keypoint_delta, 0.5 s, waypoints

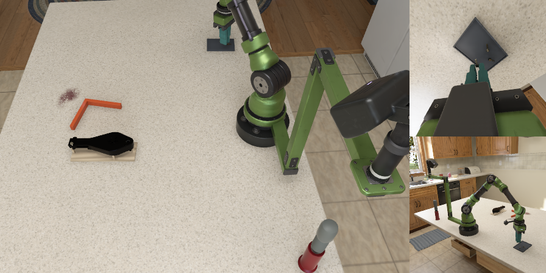R 81 843 1205, 1 100 -1, 59 0 81, 8. Camera 891, 0 77 64, 100 0 0

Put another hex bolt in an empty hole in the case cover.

R364432397544481432545481408
